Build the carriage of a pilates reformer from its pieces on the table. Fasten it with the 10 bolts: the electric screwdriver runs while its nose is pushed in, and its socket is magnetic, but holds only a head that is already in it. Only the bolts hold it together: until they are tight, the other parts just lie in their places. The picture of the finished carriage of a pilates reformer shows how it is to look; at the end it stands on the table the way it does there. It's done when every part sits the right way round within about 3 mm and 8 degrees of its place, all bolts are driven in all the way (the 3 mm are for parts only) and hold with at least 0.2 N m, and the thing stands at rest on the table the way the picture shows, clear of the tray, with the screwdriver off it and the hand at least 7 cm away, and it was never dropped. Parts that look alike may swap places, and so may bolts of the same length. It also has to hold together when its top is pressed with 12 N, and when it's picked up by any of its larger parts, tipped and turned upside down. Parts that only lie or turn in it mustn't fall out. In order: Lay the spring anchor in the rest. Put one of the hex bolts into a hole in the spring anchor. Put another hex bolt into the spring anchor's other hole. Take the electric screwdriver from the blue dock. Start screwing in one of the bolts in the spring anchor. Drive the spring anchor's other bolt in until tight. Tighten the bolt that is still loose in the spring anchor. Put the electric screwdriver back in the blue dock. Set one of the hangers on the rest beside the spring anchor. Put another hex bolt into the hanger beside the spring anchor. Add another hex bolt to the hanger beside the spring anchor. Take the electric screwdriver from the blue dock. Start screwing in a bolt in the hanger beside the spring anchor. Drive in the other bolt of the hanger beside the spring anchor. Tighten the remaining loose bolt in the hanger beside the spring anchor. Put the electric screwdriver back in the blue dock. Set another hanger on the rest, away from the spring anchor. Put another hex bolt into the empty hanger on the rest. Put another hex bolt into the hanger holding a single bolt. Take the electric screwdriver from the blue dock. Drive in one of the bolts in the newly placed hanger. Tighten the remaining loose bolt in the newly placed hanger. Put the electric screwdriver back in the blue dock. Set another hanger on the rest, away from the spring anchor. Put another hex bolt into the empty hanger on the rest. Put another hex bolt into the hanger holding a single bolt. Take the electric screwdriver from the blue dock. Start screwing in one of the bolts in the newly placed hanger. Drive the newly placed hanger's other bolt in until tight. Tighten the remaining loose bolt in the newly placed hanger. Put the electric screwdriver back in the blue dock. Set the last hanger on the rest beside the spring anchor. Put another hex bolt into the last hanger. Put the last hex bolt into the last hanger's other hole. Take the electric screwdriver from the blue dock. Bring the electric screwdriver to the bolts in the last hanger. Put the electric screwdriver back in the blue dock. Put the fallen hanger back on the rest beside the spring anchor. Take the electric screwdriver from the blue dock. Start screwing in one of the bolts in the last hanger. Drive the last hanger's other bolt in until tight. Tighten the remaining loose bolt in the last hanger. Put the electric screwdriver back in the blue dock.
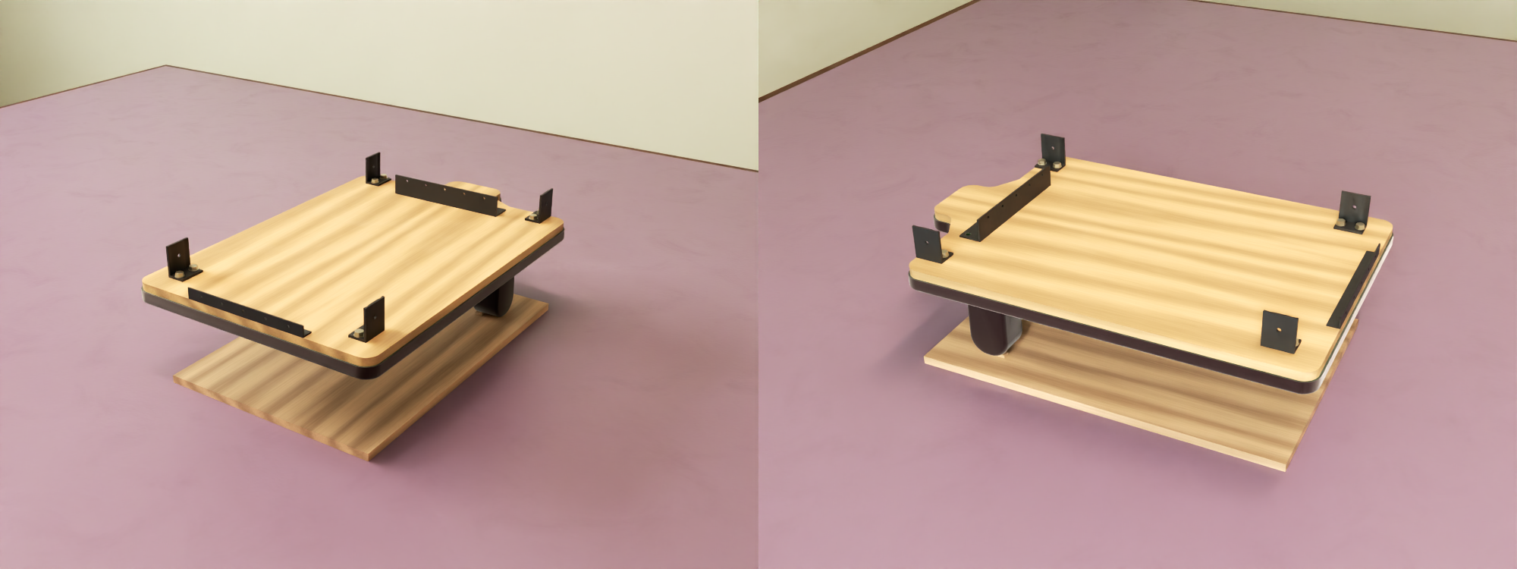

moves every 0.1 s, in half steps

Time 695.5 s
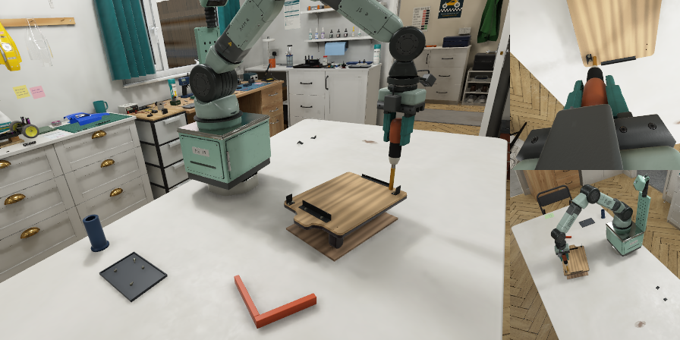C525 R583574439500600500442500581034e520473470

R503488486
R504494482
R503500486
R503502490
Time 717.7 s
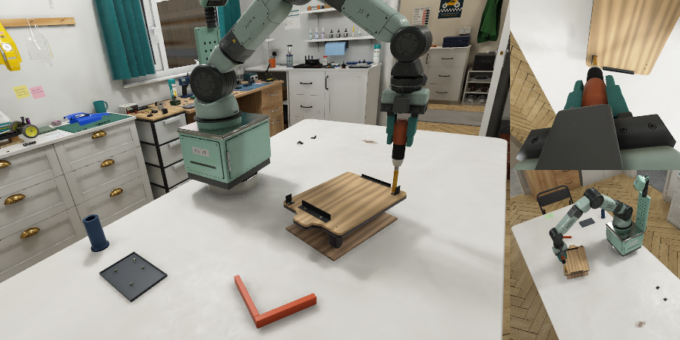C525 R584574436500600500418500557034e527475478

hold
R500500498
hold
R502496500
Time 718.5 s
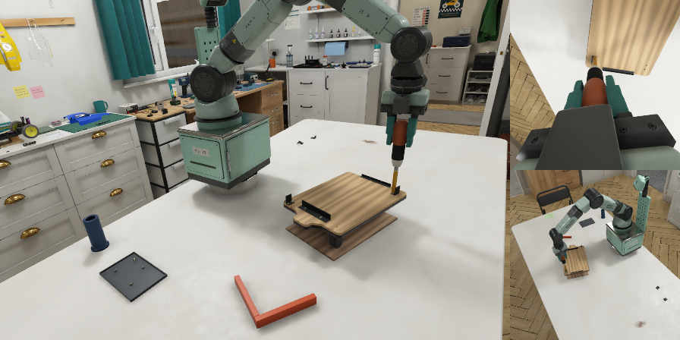C525 R584574436500600500418500557034e527476478

hold
hold
hold
hold
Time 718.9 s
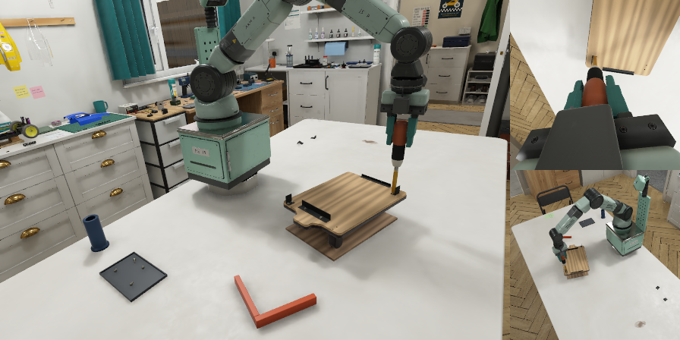C525 R584574436500600500418500557034e527476478

R500498500
hold
hold
hold
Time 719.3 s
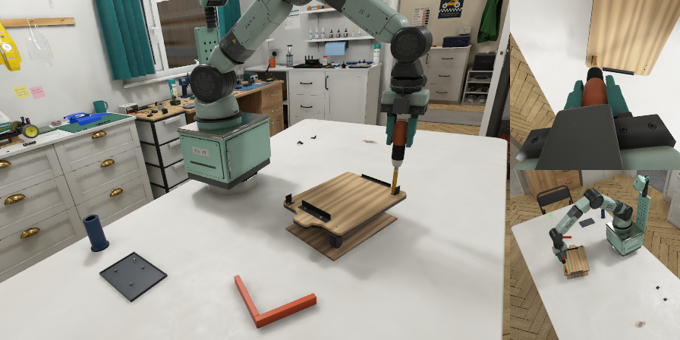C525 R584574436500600500418500557034e527476478

hold
hold
hold
hold
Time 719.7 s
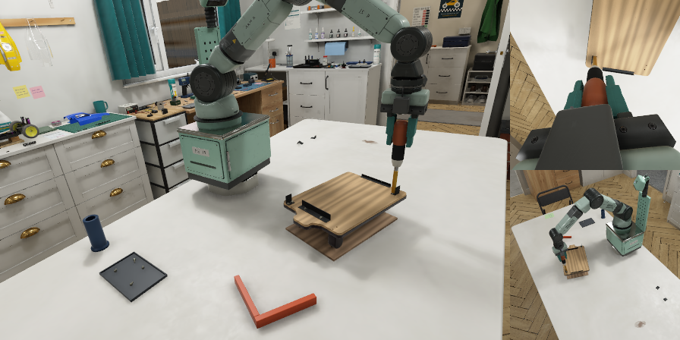C525 R584574436500600500418500557034e527476478

hold
hold
hold
hold
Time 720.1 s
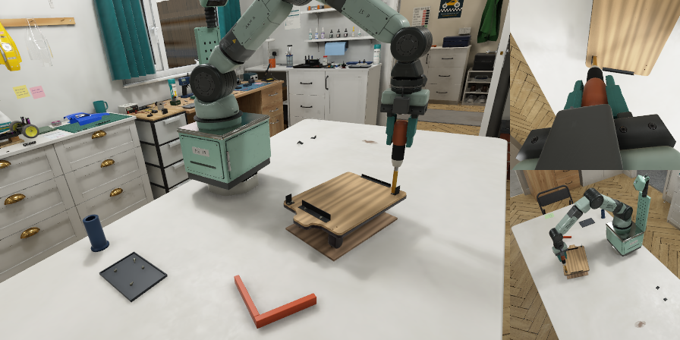C525 R584574436500600500418500557034e527476478

hold
hold
R500500500
hold
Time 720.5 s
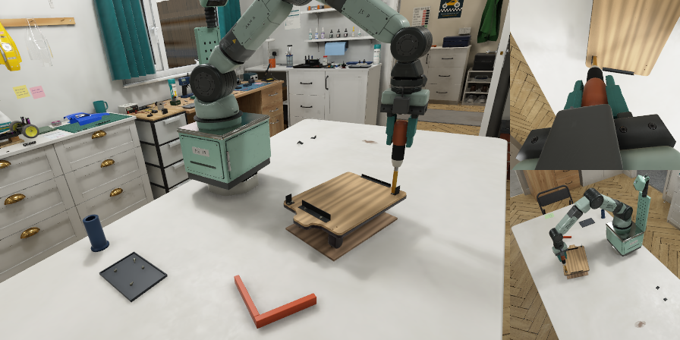C525 R584574436500600500418500557034e527476478

hold
hold
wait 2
Re507502511
hold
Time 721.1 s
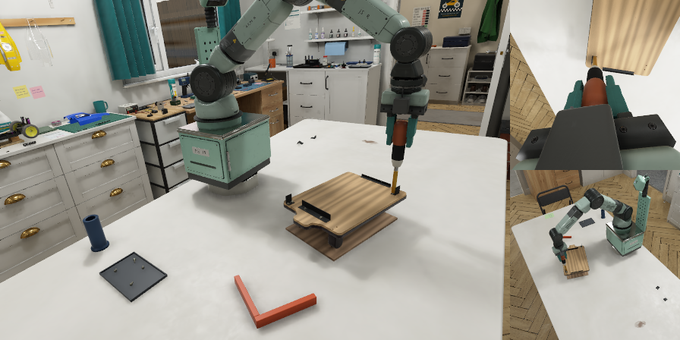C525 R584574436500600500418500557034e527476479

hold
hold
R500502500
R500510500
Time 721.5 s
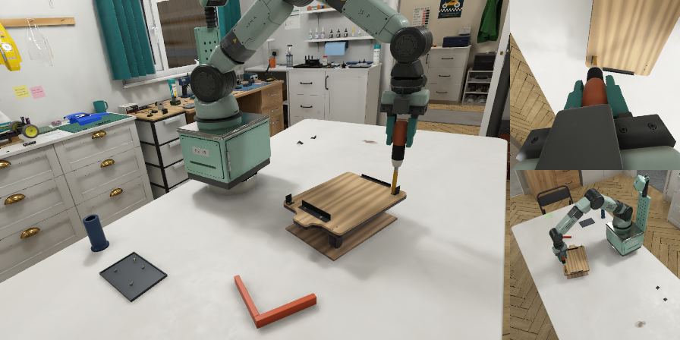C525 R584574436500600500418500557034e528476479

R500514500
R500514500
R500506500
R500498500
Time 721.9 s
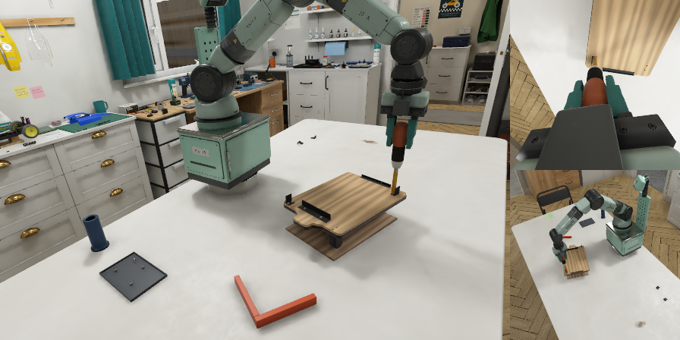C525 R584575436500600500418499557034e528476479

R500492500
R500494500
hold
hold
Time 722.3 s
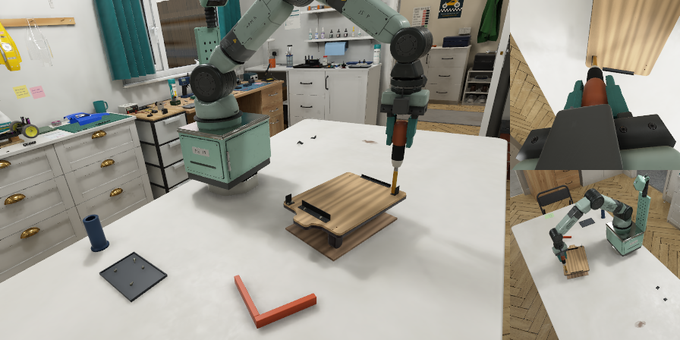C525 R583574436500600500418500557034e528476479

R500496500
hold
hold
hold
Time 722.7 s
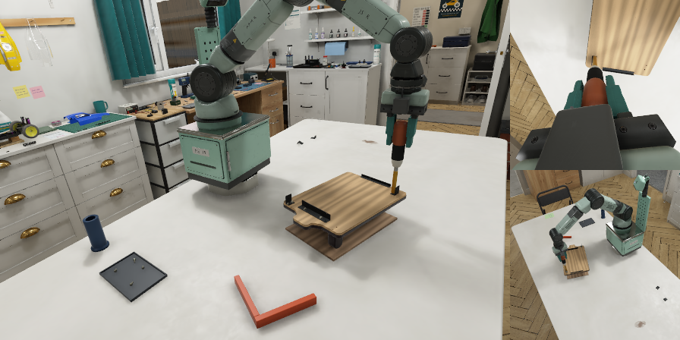C525 R583574436500600500418500557034e528476479

hold
hold
hold
hold
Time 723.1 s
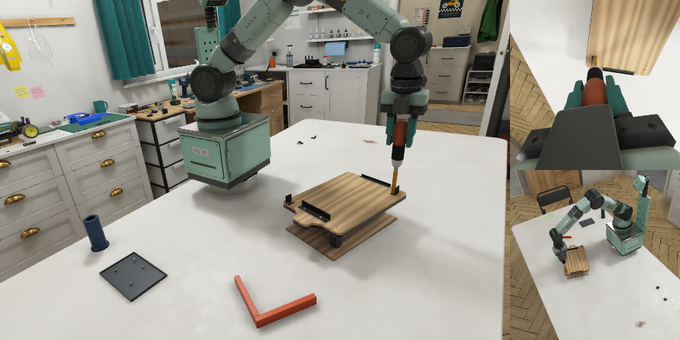C525 R583574436500600500418500557034e528476479

hold
hold
hold
hold
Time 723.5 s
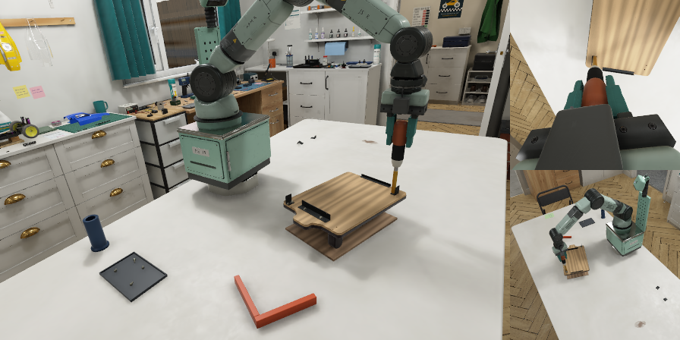C525 R583574436500600500418500557034e528476479

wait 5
R500506500
R500514500
R500514500
hold
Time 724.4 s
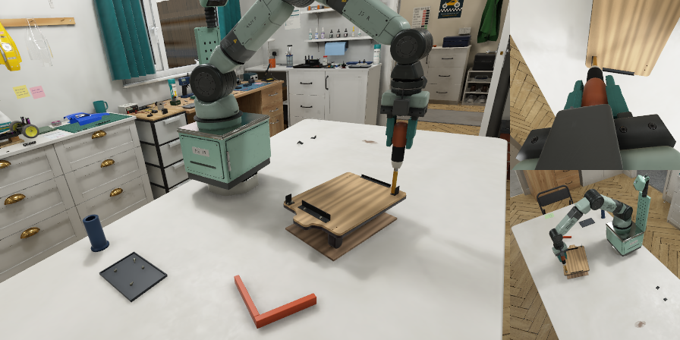C525 R584575435500600501418499557034e528476479

hold
hold
R498502502
R498494502
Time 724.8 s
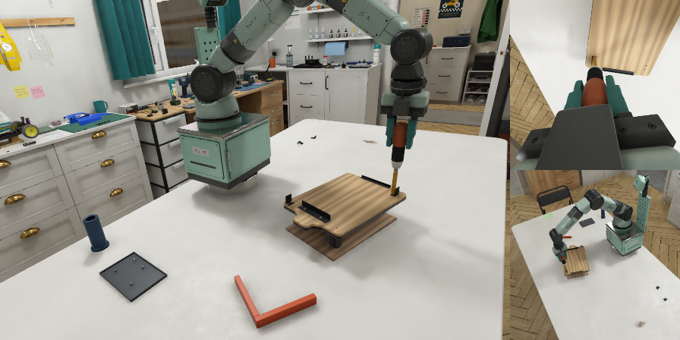C525 R583575435500600500418499557034e528476479

R500492502
hold
R500494500
hold
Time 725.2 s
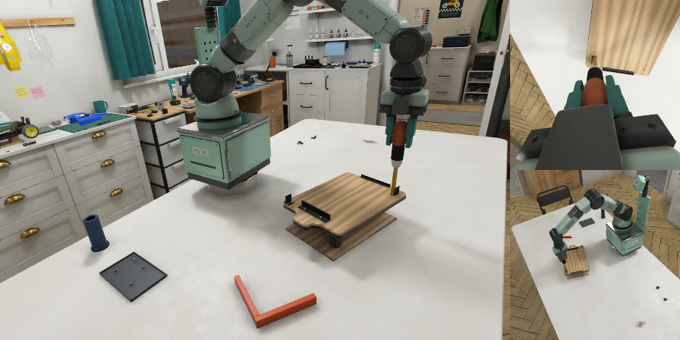C525 R583574436500600500418500557034e528476480

hold
hold
hold
hold
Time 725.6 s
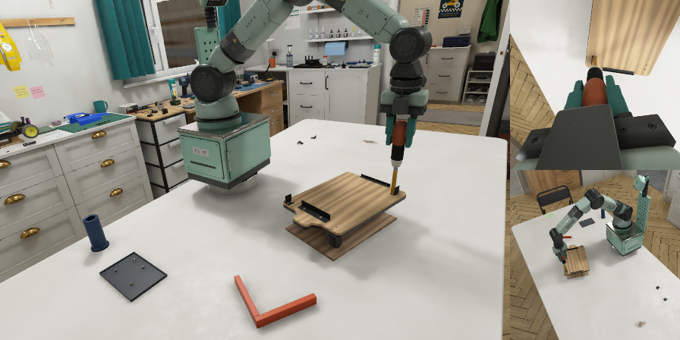C525 R583574436500600500418500557034e528476480

hold
hold
hold
hold
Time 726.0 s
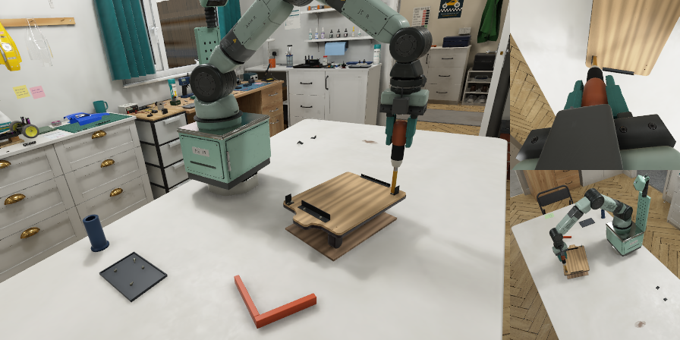C525 R583574436500600500418500557034e528476480

hold
hold
hold
hold
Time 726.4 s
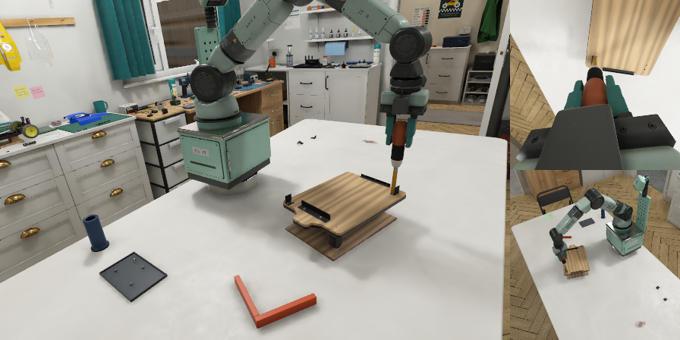C525 R583574436500600500418500557034e528476480

hold
hold
hold
hold
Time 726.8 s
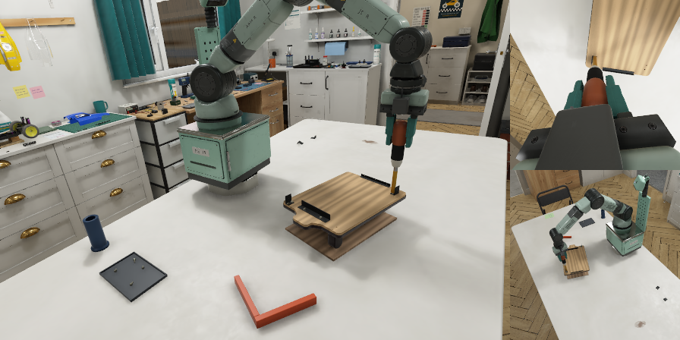C525 R583574436500600500418500557034e528476480

hold
hold
R500496500500498500500
R500494500500496500500
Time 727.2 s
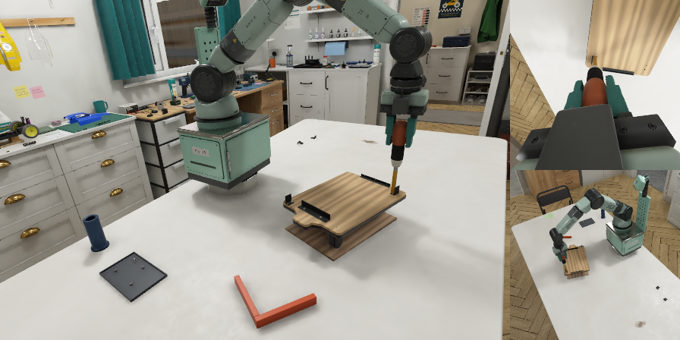C525 R583574436500600500417500556034e528476479

R500494500500496500500
R500494500
R500496500500502500500
R500498500500504500500
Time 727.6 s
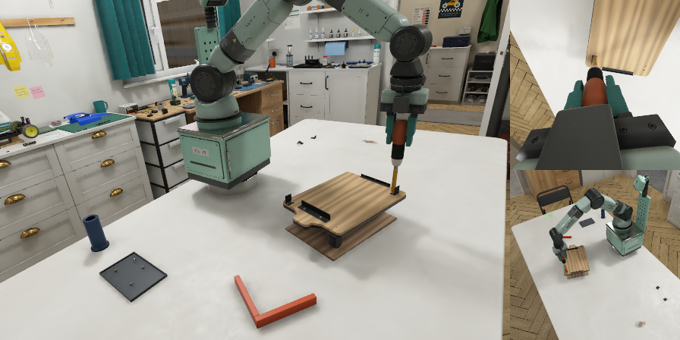C525 R583573436500600500417500555034e527475480

R500498502500504500500
hold
R500498500
hold
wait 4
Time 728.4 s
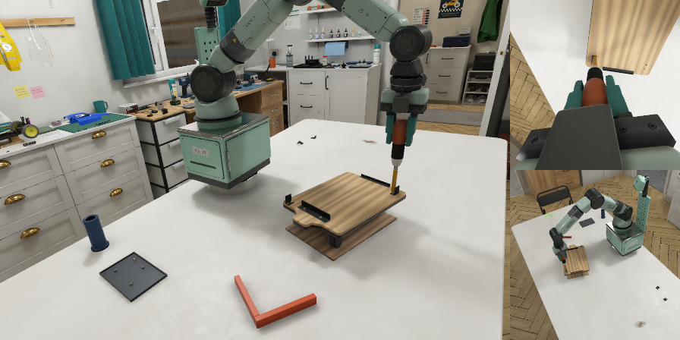C525 R583573436500600500418500557034e527475480

Re505502509
hold
R500492500
R498486500500502500500
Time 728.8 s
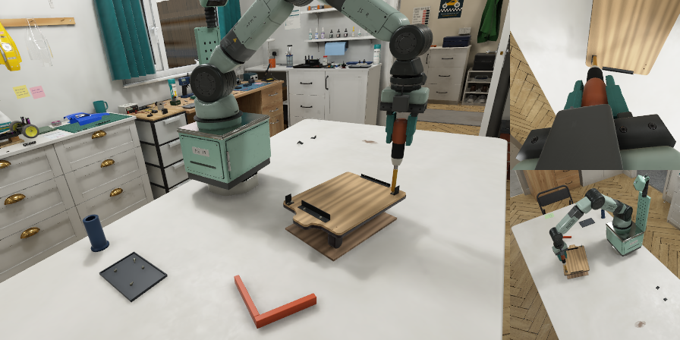C525 R583573436500600500418500557034e528475481

R500488504500514500500
R499494506500526500500
R499498508500530500500
R497498508500530500500
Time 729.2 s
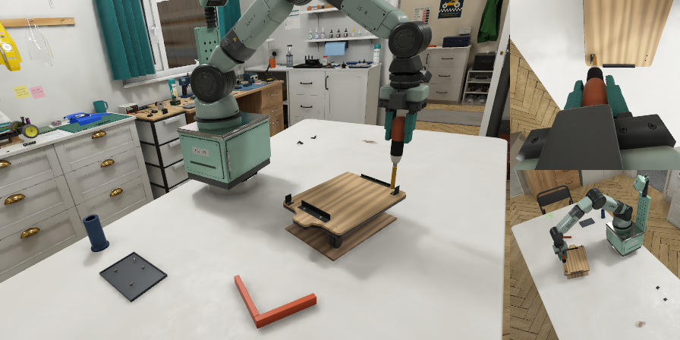C525 R583572437500600501429500570034e528475483

R499498508500532500500
R499498506500530500500
R499500506500518500500
hold
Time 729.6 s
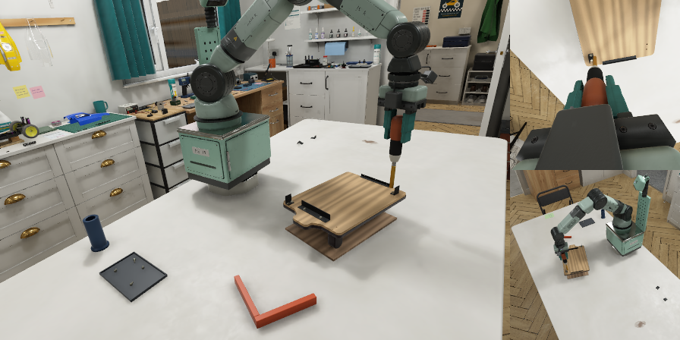C525 R583572438500600501442500581034e529474485

hold
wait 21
R506500499
R514500497
R516502496
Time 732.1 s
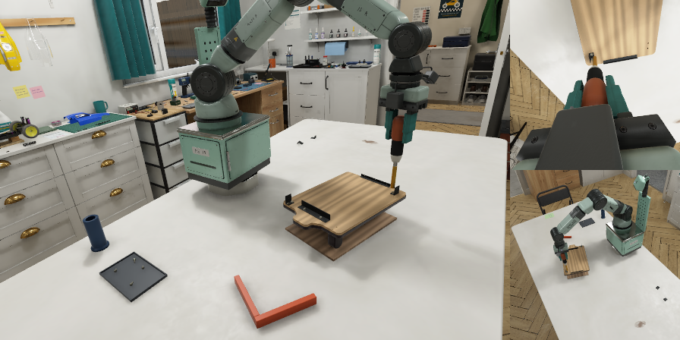C525 R584572438500600501442500581034e529475485

R512502497
R506504499
R502504500
hold
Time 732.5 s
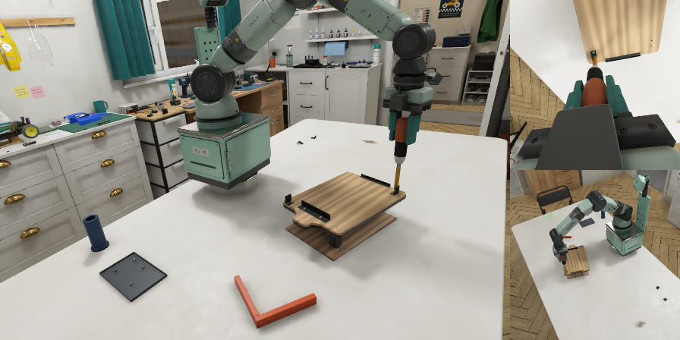C525 R586573438500600501442500581034e531477484

R500502500
hold
R500500498
R500500500
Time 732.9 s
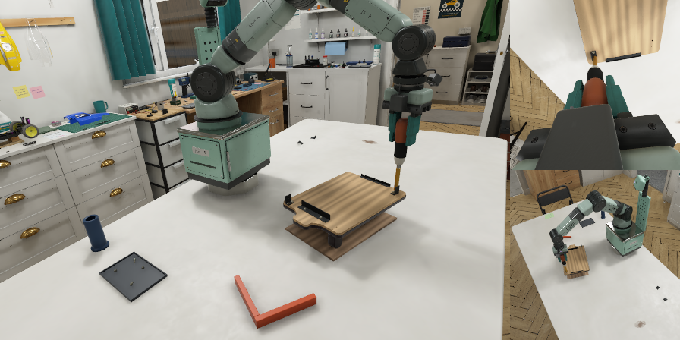C525 R586573438500600501442500581034e531477484

R500500500
hold
hold
hold
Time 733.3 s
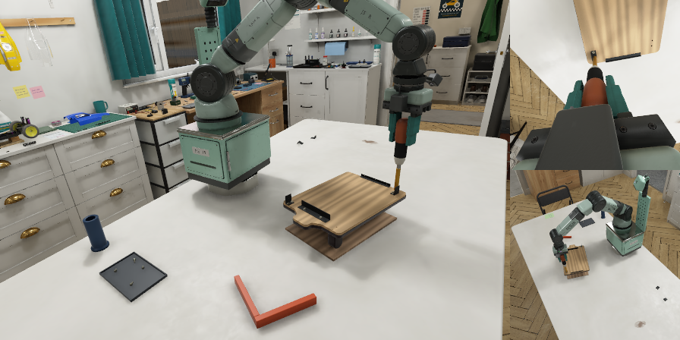C525 R586574438500600501442500581034e531477484

hold
hold
hold
R500504500
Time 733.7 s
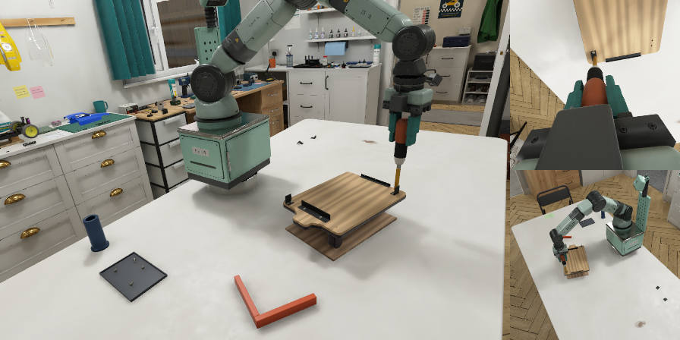C525 R586574438500600501442500581034e531477484

R500506500
R498508500
R500510500
hold
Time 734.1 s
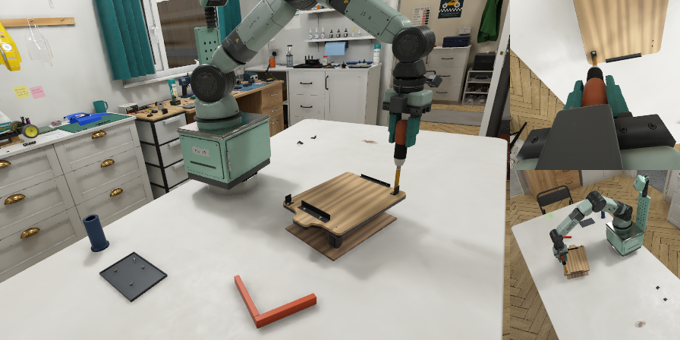C525 R586574438500600501442500581034e531478484

hold
R500498500
R500494502
hold
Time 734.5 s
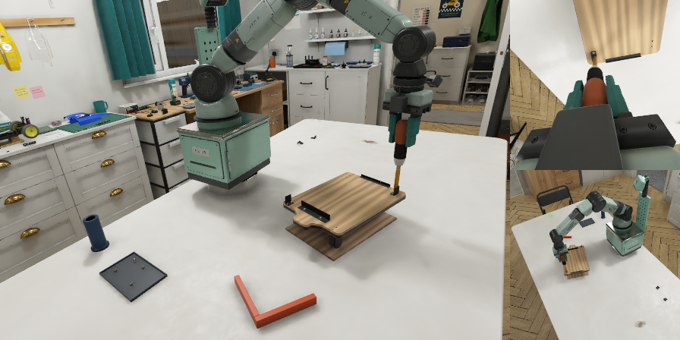C525 R586574438500600501442499581034e531478484

R502496500
hold
hold
hold
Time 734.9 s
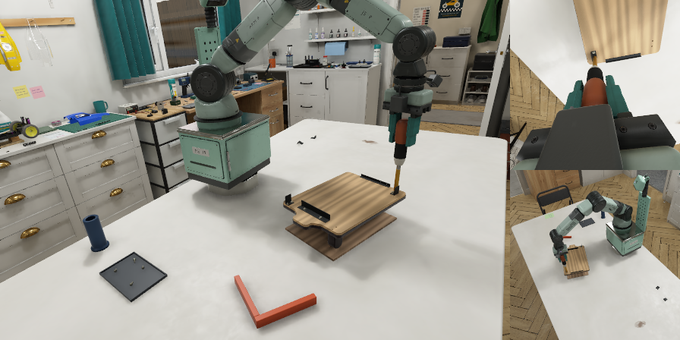C525 R586574438500600501442499581034e531478484

hold
hold
R500498500
hold
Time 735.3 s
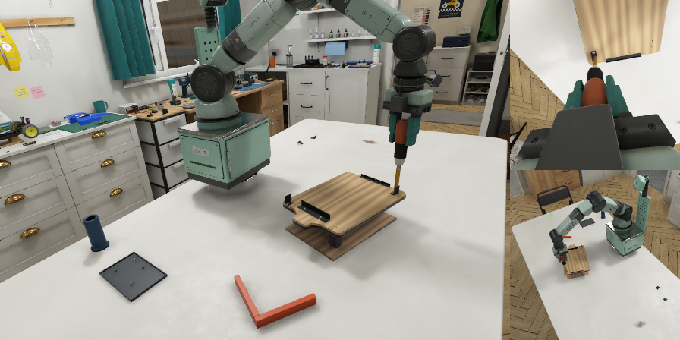C525 R586574438500600501442500581034e531478484

hold
hold
hold
R498500500
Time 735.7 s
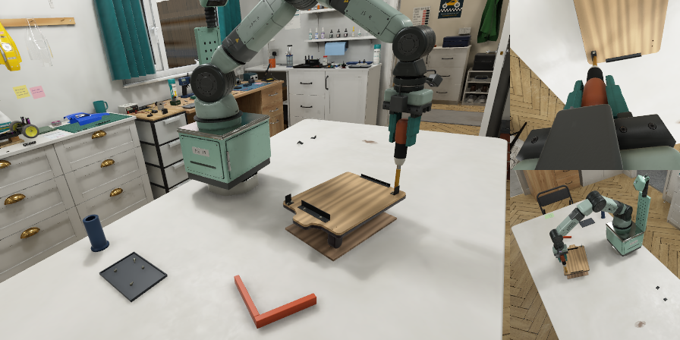C525 R586574438500600501442500581034e531477484

hold
hold
hold
hold
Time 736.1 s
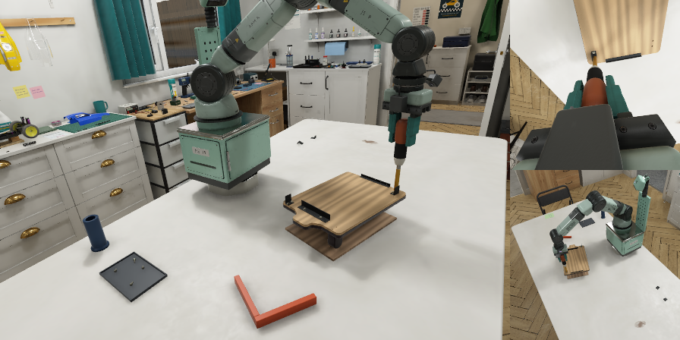C525 R586574438500600501442500581034e531477484

hold
hold
hold
hold
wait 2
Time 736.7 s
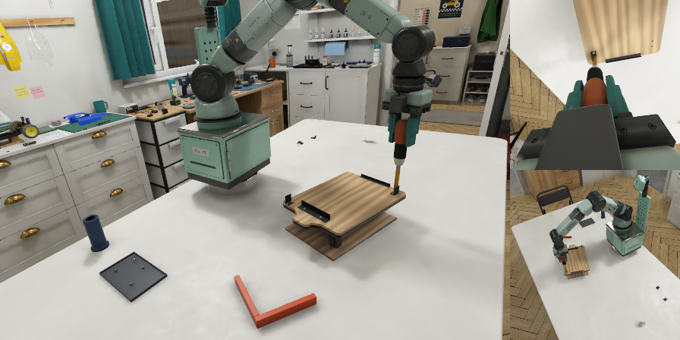C525 R586574438500600501442500581034e531477484

hold
R500504500
R500512500
R500514500
R500512500
R500504500
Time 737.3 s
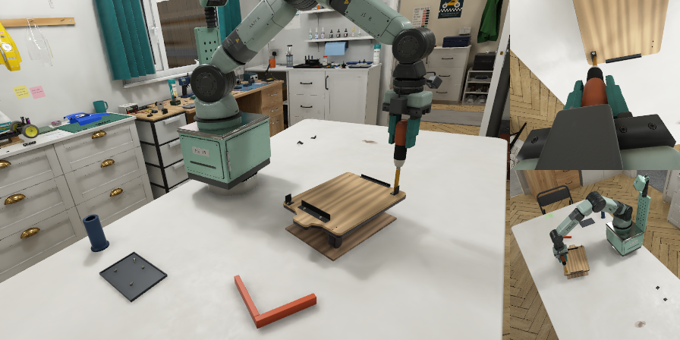C525 R586575438500600501442499581034e531478484

R500496500
R500494502
R500496502
R500496500
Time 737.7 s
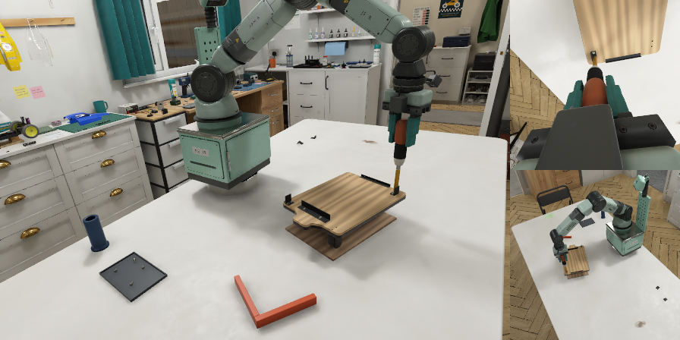C525 R586574438500600500442500581034e531477484

hold
hold
hold
hold
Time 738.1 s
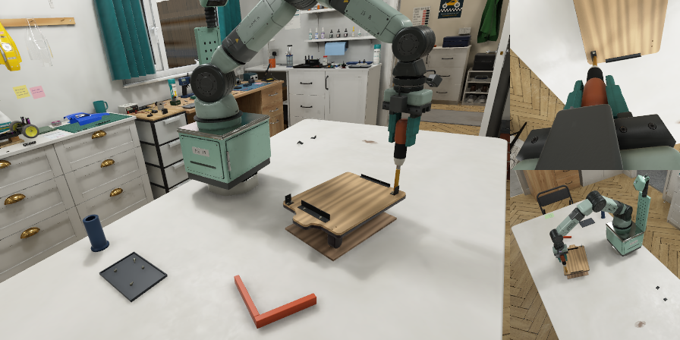C525 R586574438500600501442500581034e531477484

hold
hold
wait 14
R498500500
hold
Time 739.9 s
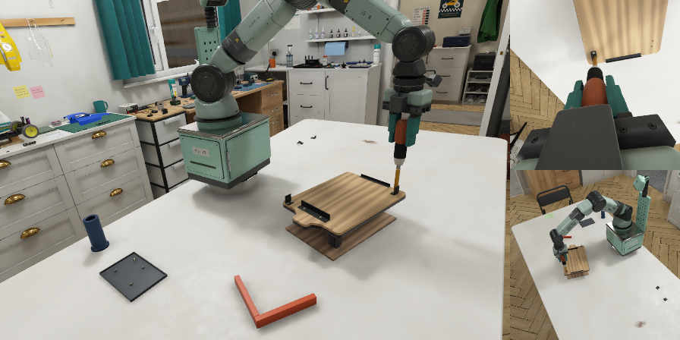C525 R586574438500600501442500581034e531477484

hold
hold
hold
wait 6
R500504500
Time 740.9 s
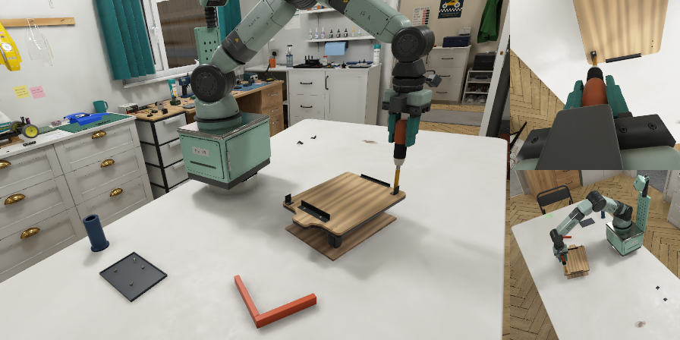C525 R586574438500600501442500581034e531477484

R500512500
R500514500
hold
R500504500
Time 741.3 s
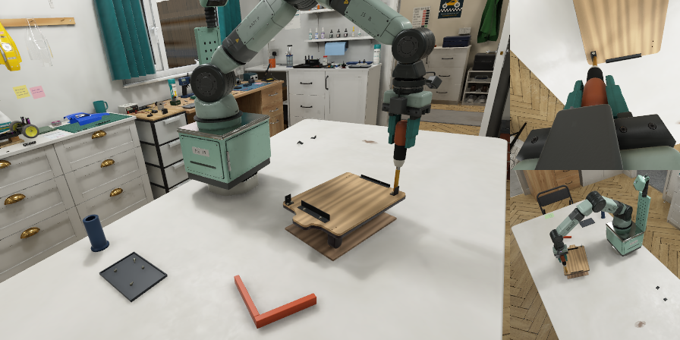C525 R586575438500600501442499581034e531478484

R500496500
R500492500
hold
R500494500
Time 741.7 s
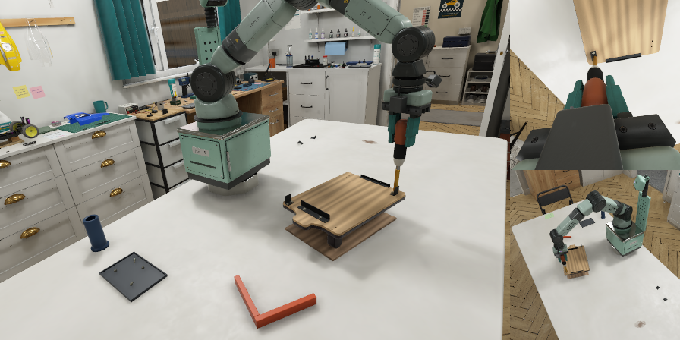C525 R586574438500600501442500581034e531477484

hold
hold
hold
hold
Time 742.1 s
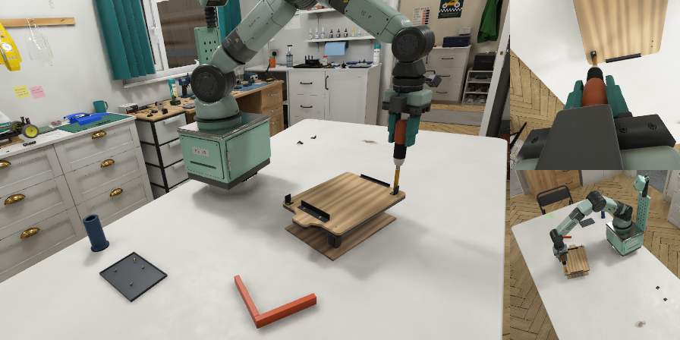C525 R586574438500600501442500581034e531477484

hold
hold
hold
hold
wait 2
